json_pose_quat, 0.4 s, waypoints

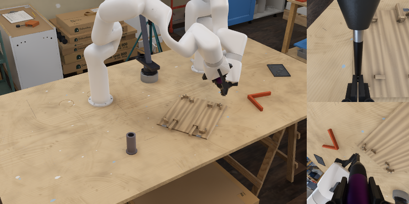R 517 35 241, -28 50 -82, -37 -84 -39, 35. L 457 141 109, 29 -50 -82, -87 -50 0, 2. Camera 1516 -924 983, -71 45 -54, 53 85 0
{"right": {"position": [0.517, 0.035, 0.241], "rotation": [0.238, -0.942, 0.148, 0.184], "gripper": 0.035}, "left": {"position": [0.457, 0.141, 0.109], "rotation": [0.150, 0.826, -0.477, 0.260], "gripper": 0.002}}

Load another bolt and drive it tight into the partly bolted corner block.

{"right": {"position": [0.516, 0.036, 0.242], "rotation": [0.244, -0.947, 0.113, 0.177], "gripper": 0.000}, "left": {"position": [0.457, 0.141, 0.110], "rotation": [0.150, 0.826, -0.476, 0.261], "gripper": 0.000}}
